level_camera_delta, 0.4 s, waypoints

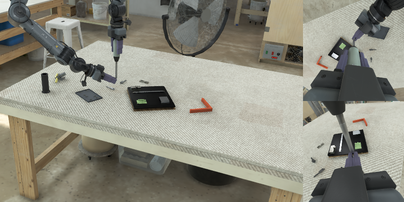R -161 746 1702, 86 46 23, 26 1 -97, 4. L -147 579 1709, 1 100 0, -66 1 75, 35. Base. Camera 1663, 3 45 89, 100 -6 0

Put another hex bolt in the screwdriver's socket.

R497501500500501500506 L500500500500499500466 B500500500
